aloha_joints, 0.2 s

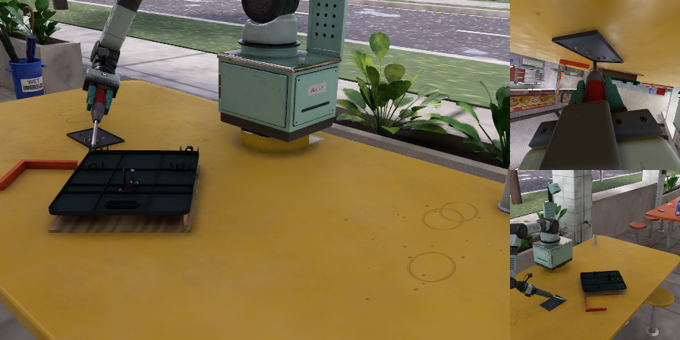R joints 77 73 10 81 42 72 7, 303 -393 77, 57 67 -48, -82 47 -32, 35. Camera 1030 854 479, -69 -61 -39, -67 74 2
[1.349, 1.270, 0.169, 1.408, 0.741, 1.254, 0.123, 0.38]

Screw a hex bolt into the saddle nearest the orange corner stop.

[1.364, 1.273, 0.194, 1.405, 0.710, 1.244, -0.001, 0.27]
